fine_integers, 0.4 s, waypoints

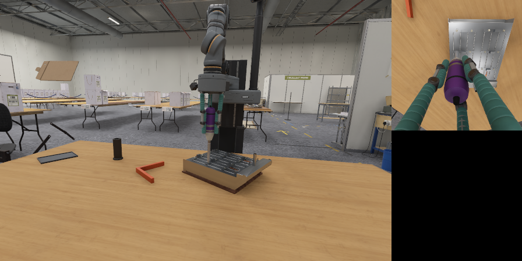R 604 -46 958, 0 -1 -100, -98 -21 1, 36. Base. Camera 1294 29 1086, -97 -18 -19, -19 98 2
60447,-4640,95800,24336,-19738,3,3637,0,0,0

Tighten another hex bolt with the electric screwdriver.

60437,-4654,95435,24326,-19737,-22,38,1,2,0
